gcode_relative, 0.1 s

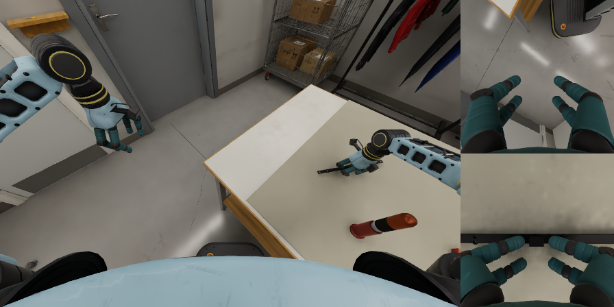R 444 -516 1, 0 -1 -100, 17 -99 1, 29, tips 19 -23 109, 19 22 108, -19 23 109, -19 -23 109. L 421 303 251, 0 1 -100, -98 18 0, 50, tips 19 33 131, 19 -33 131, -19 -33 131, -19 33 131. Base. Head 0 55. Camera 124 1 602, 57 0 -82, 0 -100 0

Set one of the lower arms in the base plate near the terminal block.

T1 G91 G1 X0.0 Y0.0 Z0.0 A0.0 B0.0 C0.0 S28.7
T1 M100 (thumb) 0.0 2.6 -0.1
T1 M100 (index) 0.0 -2.3 0.2
T1 M100 (middle) 0.0 -2.5 -0.4
T1 M100 (ring) 0.0 2.5 0.0
T2 G91 G1 X0.0 Y0.0 Z0.0 A0.0 B0.0 C0.0 S50.2
